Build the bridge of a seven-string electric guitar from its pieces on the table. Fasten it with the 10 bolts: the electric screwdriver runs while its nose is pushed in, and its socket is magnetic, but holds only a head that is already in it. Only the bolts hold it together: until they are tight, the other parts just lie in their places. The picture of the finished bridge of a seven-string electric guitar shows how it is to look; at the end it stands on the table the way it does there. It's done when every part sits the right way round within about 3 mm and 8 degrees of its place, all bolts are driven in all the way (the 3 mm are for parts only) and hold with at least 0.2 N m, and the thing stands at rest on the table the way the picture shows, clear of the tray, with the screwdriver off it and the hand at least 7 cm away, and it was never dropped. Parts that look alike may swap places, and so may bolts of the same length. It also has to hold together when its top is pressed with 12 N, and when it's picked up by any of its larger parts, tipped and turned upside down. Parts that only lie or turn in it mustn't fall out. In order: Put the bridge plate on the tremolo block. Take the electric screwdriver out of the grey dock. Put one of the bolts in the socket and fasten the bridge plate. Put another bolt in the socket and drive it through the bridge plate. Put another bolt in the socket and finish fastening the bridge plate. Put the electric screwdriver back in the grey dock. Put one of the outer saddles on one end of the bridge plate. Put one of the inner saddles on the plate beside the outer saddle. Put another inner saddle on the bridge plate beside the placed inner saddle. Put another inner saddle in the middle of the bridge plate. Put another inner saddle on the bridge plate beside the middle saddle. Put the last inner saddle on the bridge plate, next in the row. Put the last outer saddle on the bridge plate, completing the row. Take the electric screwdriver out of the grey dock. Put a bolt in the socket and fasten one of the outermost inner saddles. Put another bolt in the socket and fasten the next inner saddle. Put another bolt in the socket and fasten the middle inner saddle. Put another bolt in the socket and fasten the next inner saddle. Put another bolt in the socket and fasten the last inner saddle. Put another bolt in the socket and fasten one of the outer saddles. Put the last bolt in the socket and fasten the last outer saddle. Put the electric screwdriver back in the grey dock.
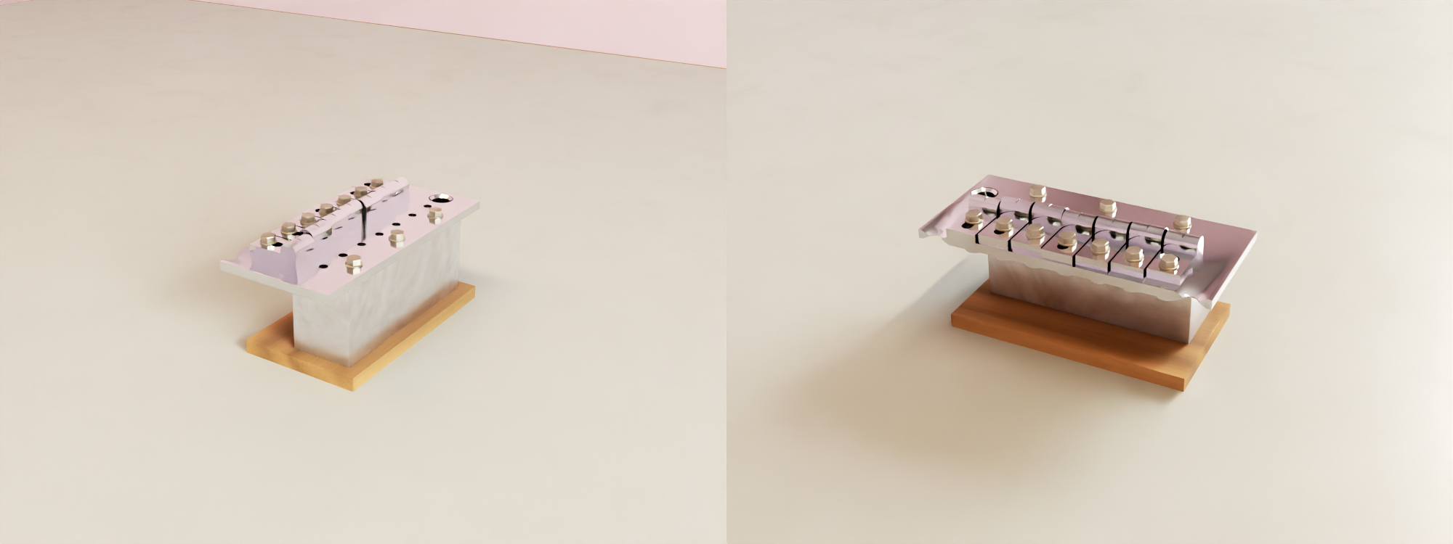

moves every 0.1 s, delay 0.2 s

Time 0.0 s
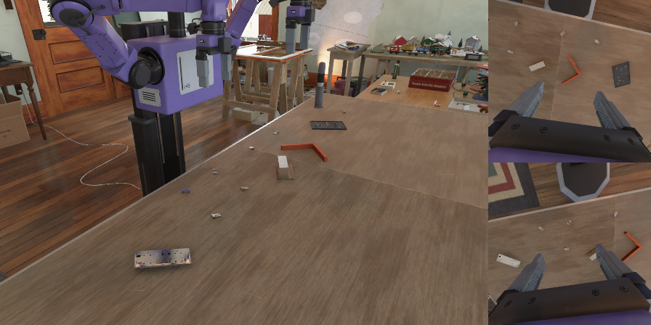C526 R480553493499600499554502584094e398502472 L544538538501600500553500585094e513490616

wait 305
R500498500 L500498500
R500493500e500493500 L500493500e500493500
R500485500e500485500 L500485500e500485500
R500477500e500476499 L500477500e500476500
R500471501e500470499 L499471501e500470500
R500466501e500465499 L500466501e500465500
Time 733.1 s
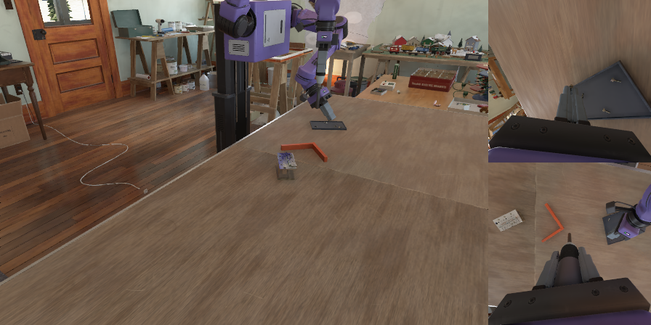C526 R569556556499600498523502597034e509458593 L593617594555576464460562568002e608534671

R517492532 L496494492479494499500
R513494524 L496494492479495501500
R508496515 L496494492478497502500
L497494492478498503500
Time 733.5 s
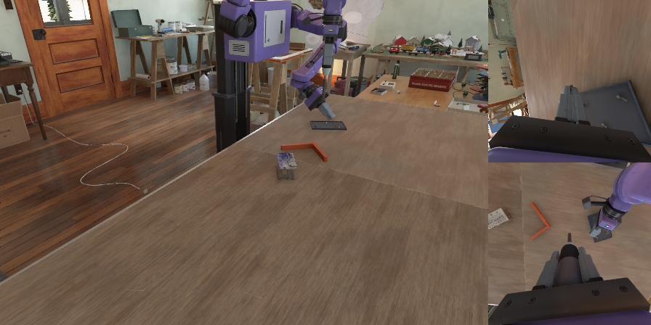C526 R577553571499600498523502597034e512457602 L591615591560562449455579542002e607537671

L496494492478499504500
L496494492479500505500
L495494493479501506500e503514510
L495495493479502507500
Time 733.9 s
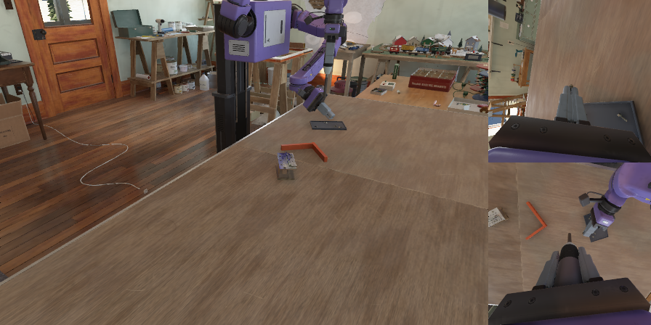C526 R578553573499600499523502597034e512457602 L590613588559548435451585519002e608541673

L494494493480503508500
L494495493481504509500
L493494493481506511500
R499499500 L494494493482506512500
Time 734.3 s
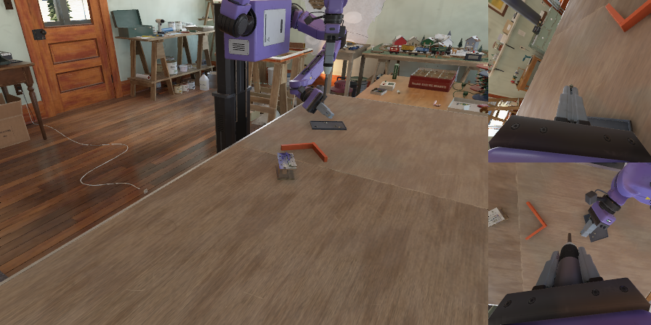C526 R578553573499600499523501597034e513456602 L588611585552536423442582499002e609546677

L493494494483507513500
L494494494484508513500
L493495493486510514500
L493495493487510515500
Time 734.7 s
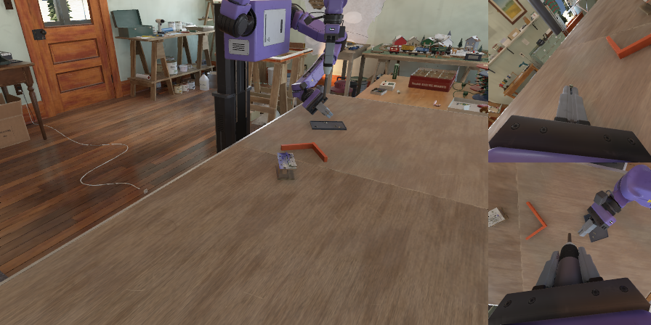C526 R578553573499600499523501597034e512456602 L586609582541525412430570487002e611549682

L492495493489511516500
L492495494490511516500
L492495495491512516500
L493495495492512517500
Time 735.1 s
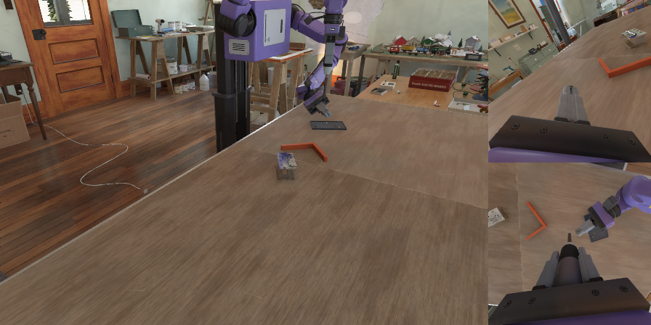C526 R578553573499600499523501597034e512456602 L583608580526518405417555488002e613551685

L493495495494512517500
L492495495496513518500
L491495495497513518500
L492495495499513518500
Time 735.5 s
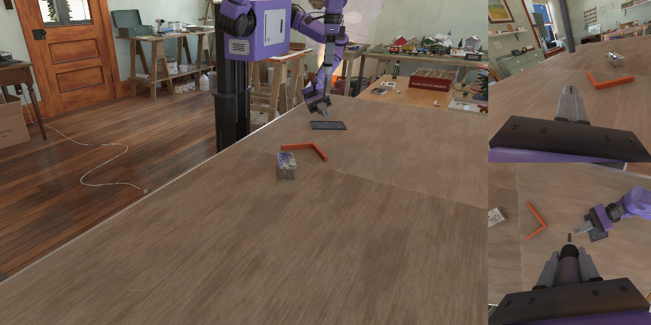C526 R578553573499600499523501597034e512456602 L580606578506513401405533498002e615552689

L492496495500513517500
L493497496502512516500e503499503
L494498497503511515500
L494498497503510514500
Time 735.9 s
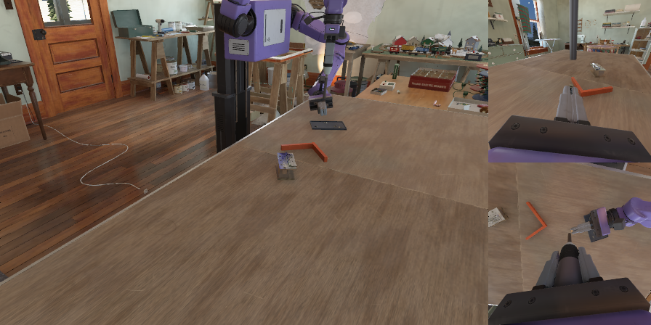C526 R578553573499600499523501597034e512456602 L578604576490511401402514512002e616551690

L496498498502507509500
hold
L499499500501501501500
L500499500
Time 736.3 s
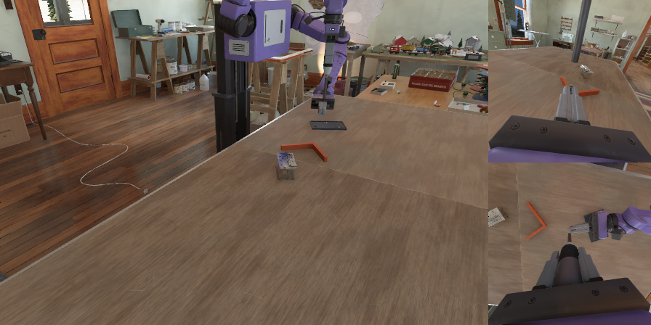C526 R578553573499600499523502597034e512457602 L576604575477512403403499523002e616550690

hold
hold
hold
L500500500500500500509
hold
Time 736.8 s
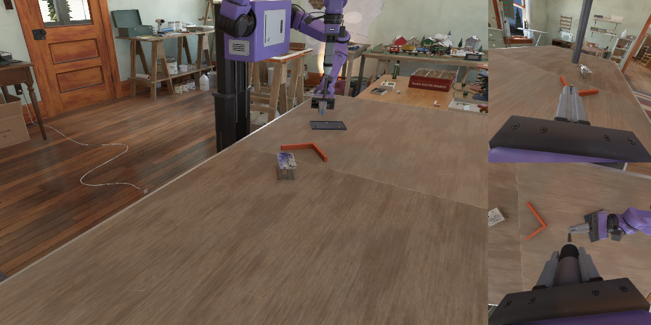C526 R578553573499600499523502597034e512457602 L576604575477513404403498523002e616549690

hold
hold
hold
hold
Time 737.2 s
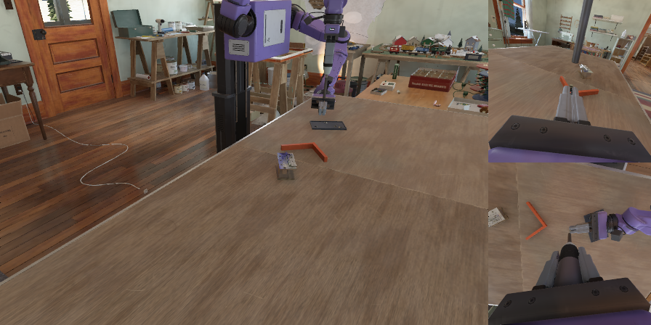C526 R578553573499600499523501597034e512457602 L576604575477513404403498523002e616549690

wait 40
R500505501
R499513502
R499520502
R499522502
R499518501
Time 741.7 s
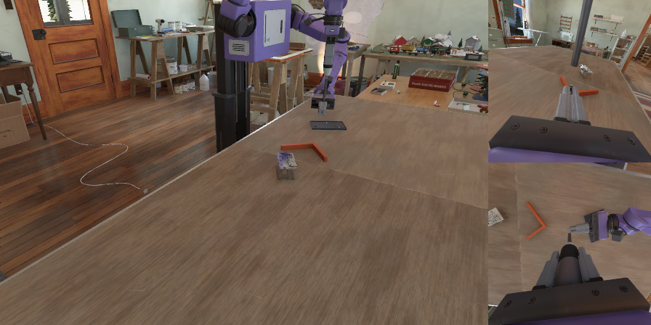C526 R578555573499600499523501597034e513457602 L576604575477513404403498523002e616549690

R499512501
R499506500 L499499501
R499504500
R499503501
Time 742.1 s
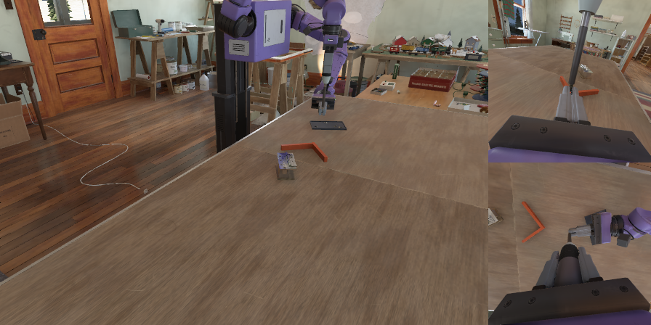C526 R578562573499600499523501597034e517459601 L576604575477513404403498523002e616549690

R499504501 L500498500
R500505501
R500505501
hold
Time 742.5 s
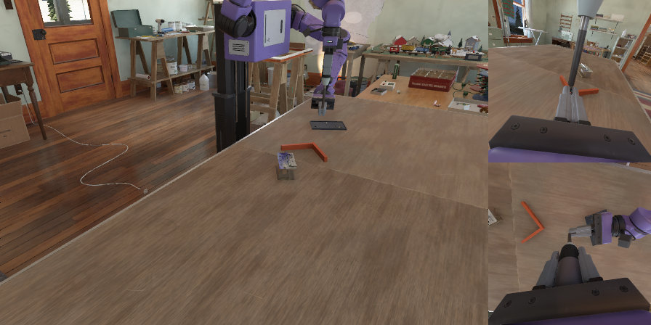C526 R578563573499600499523501597034e517459600 L576604575477514404403498523003e616549690

R499503501
hold
hold
R500500501
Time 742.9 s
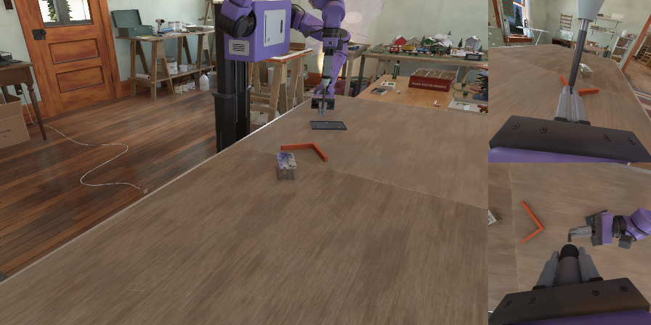C526 R578564573499600499522502597034e517459600 L576604575477514404403498523002e616549690

R500497501
R500496501
hold
L500499500499500500500
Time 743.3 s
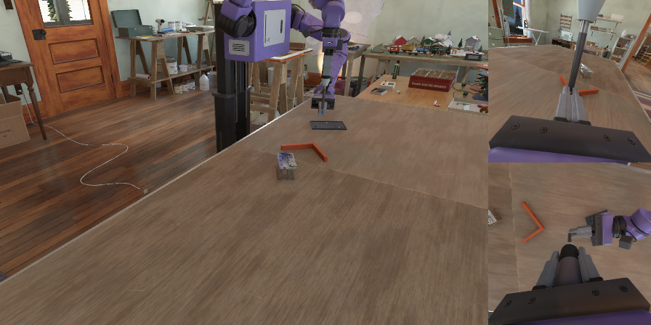C526 R578563573499600498523502597034e517459601 L576604575477513404403498523003e616549690

hold
hold
hold
hold
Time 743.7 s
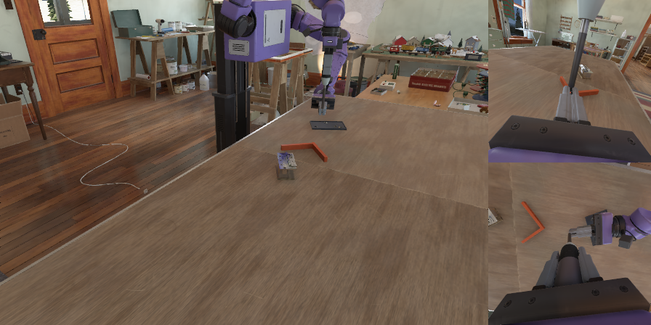C526 R578563574499600498523502597034e517459601 L576604575477512404403498523002e616549690

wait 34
L499500500500500500514
hold
hold
L500500501
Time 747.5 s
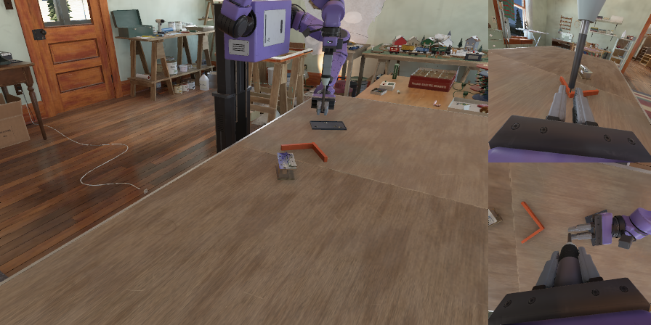C526 R578563574499600499523501597034e517459600 L576604575477512404403498523016e616549690

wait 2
R498496498 L501498504500500501500
R496492492501498499500 L502495510501498502500
R490491481502496498500 L504493514503495504500
R483496467503493497500 L504493512505491507500
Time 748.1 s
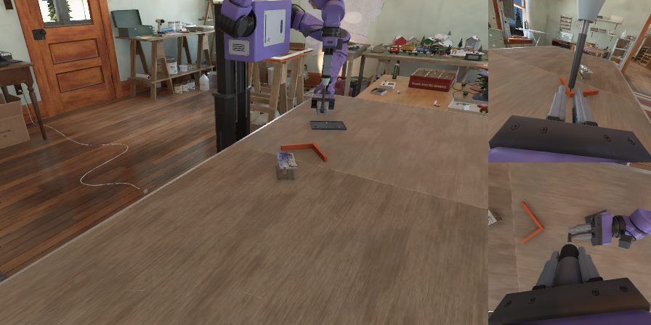C526 R577563573499600499522501597034e516459600 L577603576477512404403498523016e617549691

R476502455503492497500 L505496509507488509500
R473507449503492496500 L505499506509486511500
R473508447502494496500 L507502506509485511500
R473508447501495497500 L508503506509484512500
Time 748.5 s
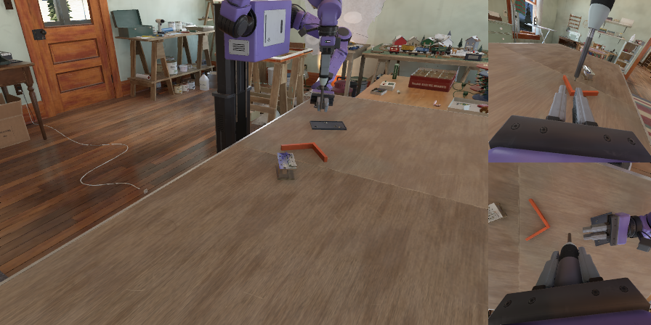C526 R571562561502600503514497599034e508460588 L578601580487517402401488511016e620547695

R474507448500497497500 L509504507509484512497
R474507449499498498500 L509505507510484512496
R474508449498500498500 L509506507510485512497
R473509448498501499500 L508506506510485512500
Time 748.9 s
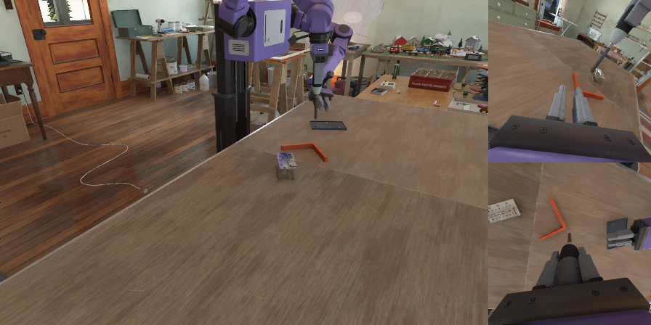C526 R563565544506600505508495600034e502464579 L580602582501526403404474492013e620544694

R474508447498503500500 L509505506509484511500
R474508447497504502500 L508505506509484511500
R474507446497505503500 L508505507509484512500
R474507447497507504500 L508506507509485512500
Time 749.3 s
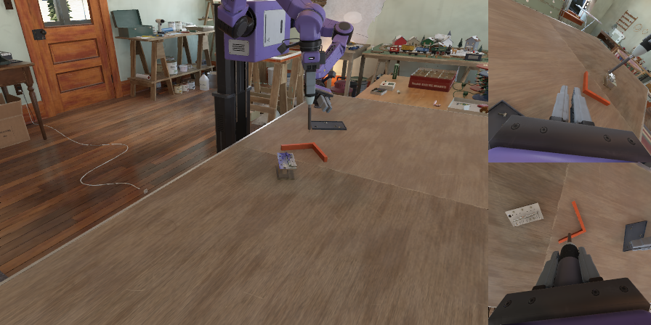C526 R552569522508600503510496599034e498471568 L584604584516540410414461468010e620541691

R475507450498507504500 L507506507510485512500
R478507456498507505500 L507506507510485512500
R483508466498506504500 L507506507510484512500
R489510479499505503500 L507506508509484512500
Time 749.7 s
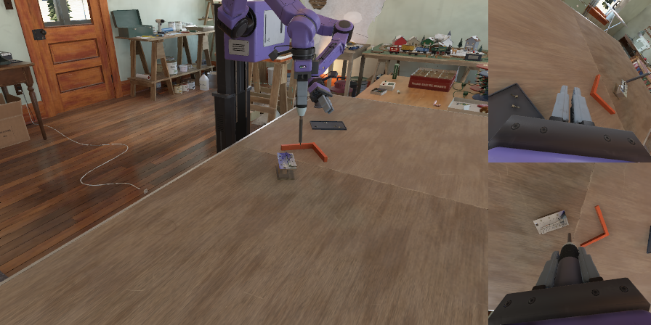C526 R543572503503600501517499598034e499479561 L586606586525554419428454447010e619539688

R495510490499503502500 L506506508509484511500
L506506508509485511500
R500501499 L506506508510485512500
L506506508510485512500
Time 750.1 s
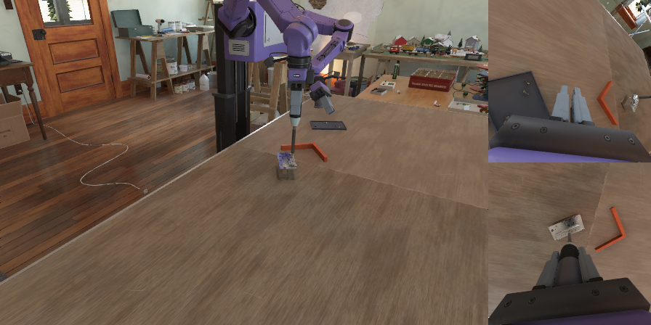C526 R539577495499600500523501597034e501484558 L589608588531567432448452429010e618538686

L506506508510484512500
L505506507509484512500
L505506507509484512500
L505506507509485512500
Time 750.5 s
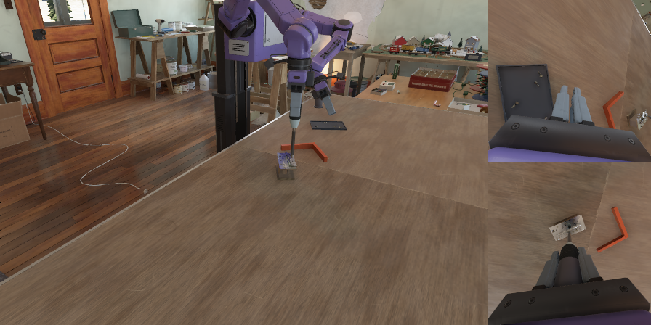C526 R539577495499600499523501597034e501484558 L591610590532579447470455416010e617538685

L505506507509485512500
L504506508509485512500
R500498501 L504505508510485512500
L504505508510484512500
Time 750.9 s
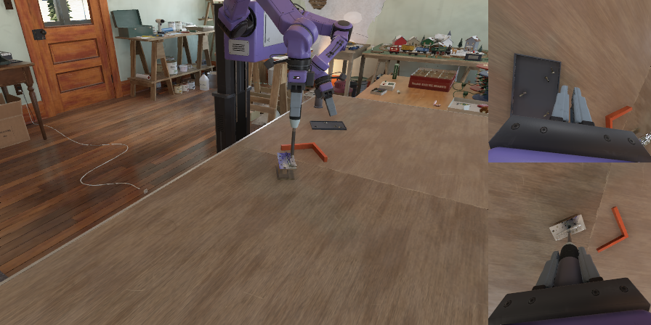C526 R539577495499600499523501597034e501484558 L593612592528588461491462408010e616539684

L504506507509484512500
L504506507509484511500
L503506507509485511500
L502506507509485512500
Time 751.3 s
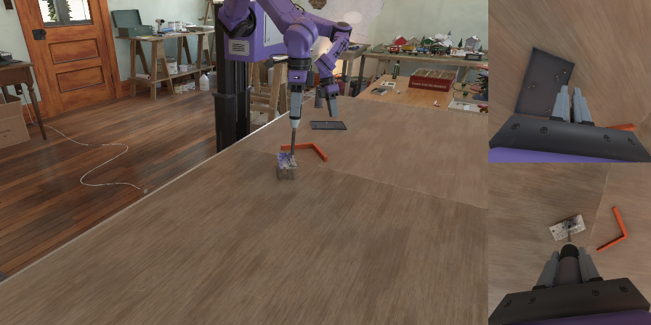C526 R539577495499600499523501597034e501484558 L595614594520595477515473405010e615541682

L501507507509485512500
L500507506509485512500
L499508504508487510500
L499512502506491507500
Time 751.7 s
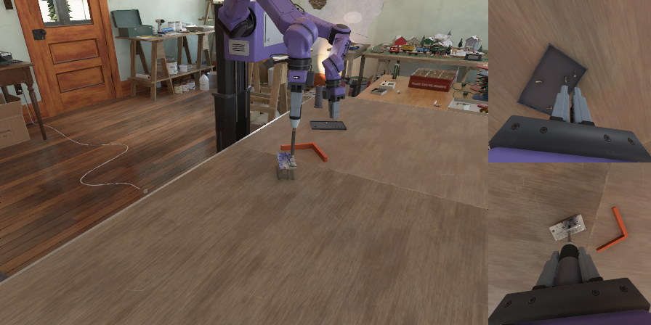C526 R539577495499600499523501597034e501484558 L596617597507599493539490408010e613544680

L499512501
L499508501
hold
hold
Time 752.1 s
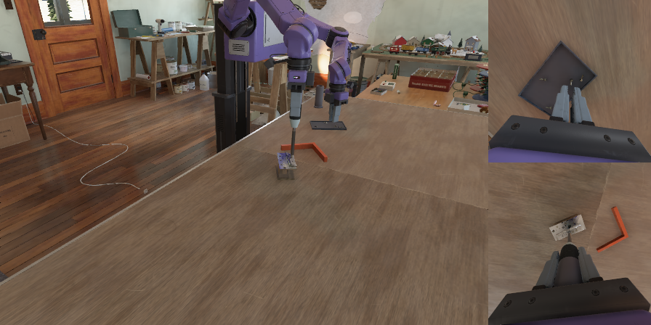C526 R539577495499600499523501597034e501484558 L596621597500600500548500413010e610546678

hold
hold
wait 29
L501502500500502500500
L501504500500505500500
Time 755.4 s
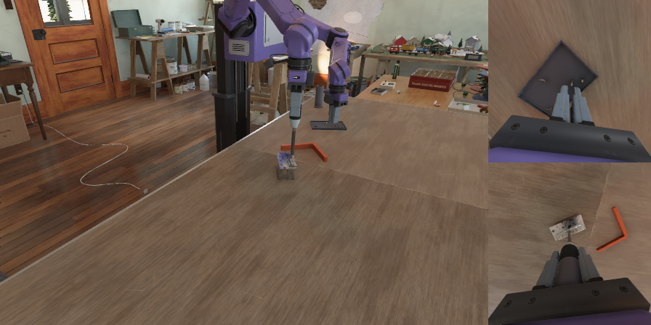C526 R539577495499600499523501597034e501484558 L596621597500600500548500413010e610546678

L500506500500506500500
L500506501500506500500
L500506501500506500500
L500505501500505500500
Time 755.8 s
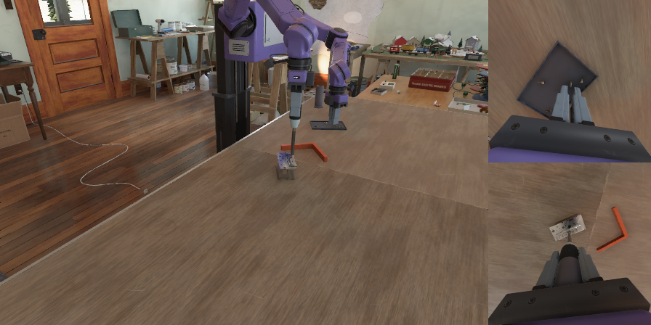C526 R539577495499600499523501597034e501484558 L596623597500600500543500410010e610547678

L500505501
L500505501500502500500
L500505501
L500505500
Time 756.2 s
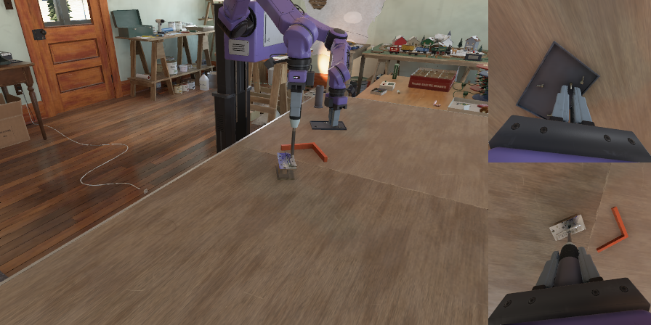C526 R539577495499600499523501597034e501484558 L596625597500600500539500408010e609547678

L500504500
L500503500
L499502501
L499502501
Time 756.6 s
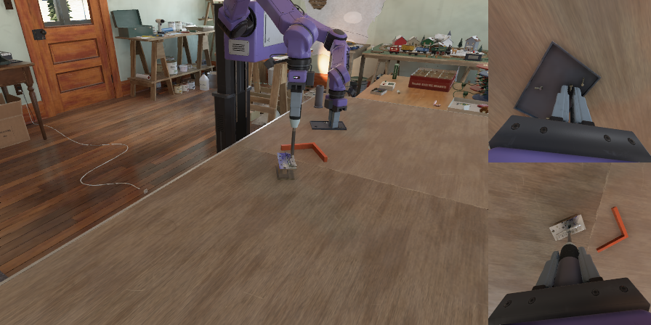C526 R539577495499600499523501597034e501484558 L596627597500600500538500407010e608548677

L499503500
L500503500
L500500501
hold
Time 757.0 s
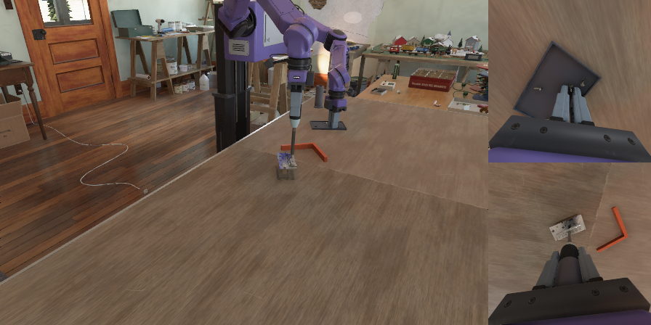C526 R539576495499600499523501597034e501484558 L596627597500600500538500407010e608549677

hold
hold
hold
hold
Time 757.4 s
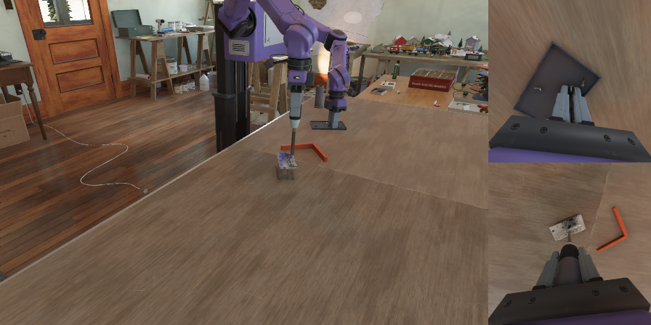C526 R539577495499600499523501597034e501484558 L596627597499600500538500407010e609549677

L500500500500500500490
hold
hold
hold
